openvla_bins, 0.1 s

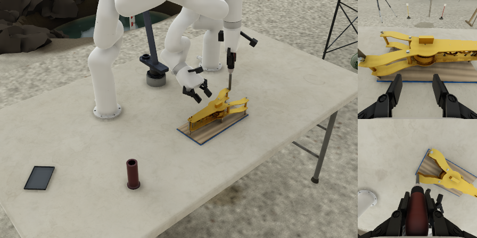R 230 -266 1649, 6 81 58, -33 57 -75, 30. L 108 -107 1716, 61 76 -22, -72 41 -56, 60. Camera 1020, 2 -80 -60

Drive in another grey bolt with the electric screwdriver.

128 128 128 128 128 128 0 128 128 128 128 128 128 173
